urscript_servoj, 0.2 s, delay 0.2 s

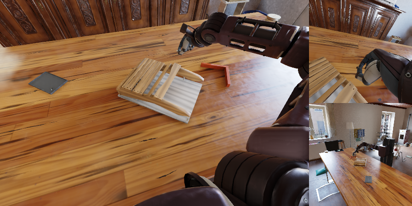R joints 118 74 -120 104 67 -48 80, 552 -339 120, 26 35 -90, 85 -53 4, 0, tips 15 34 90, 16 45 91, 5 37 57, -8 34 51, -18 34 46. Torso joints 500. Base. Head -24 53. Camera 118 -33 453, 55 -24 -80, -41 -91 0
servoj([2.0557, 1.2881, -2.0908, 1.8089, 1.1655, -0.8378, 1.4028])
rq_move(255)
set_thumb([0.015, 0.034, 0.090])
set_index([0.016, 0.045, 0.091])
set_middle([0.005, 0.037, 0.057])
set_ring([-0.008, 0.034, 0.051])
set_little([-0.018, 0.034, 0.046])
set_torso([0.500])
set_base([0.000, 0.000, 0.0000])
set_head([-0.4190, 0.9265])

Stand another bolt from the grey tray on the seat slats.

servoj([2.0019, 1.2961, -2.0656, 1.7722, 1.4999, -0.6539, 0.9720])
set_thumb([0.016, 0.037, 0.089])
set_index([0.017, 0.043, 0.090])
set_ring([-0.009, 0.034, 0.051])
set_little([-0.017, 0.034, 0.045])
set_torso([0.501])
set_base([0.000, 0.000, -0.0002])
